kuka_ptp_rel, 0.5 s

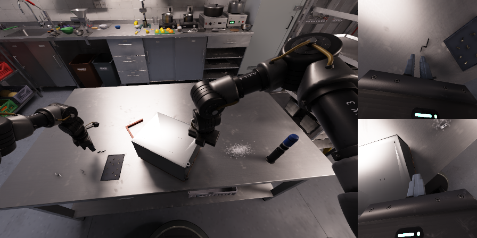R joints 102 10 -113 115 -74 -5 43, 462 -106 988, 15 -9 -98, -49 -87 0, 0. L joints 74 46 -105 59 -61 4 -125, 549 498 814, 0 -1 -100, -77 -63 1, 14. Torso joints 810. Base. Camera 130 0 1506, 68 0 -73, -1 -100 0

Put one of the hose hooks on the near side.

L: PTP_REL {A1 -1.67, A2 -0.83, A3 -0.18, A4 -0.90, A5 1.64, A6 -0.14, A7 -0.47}
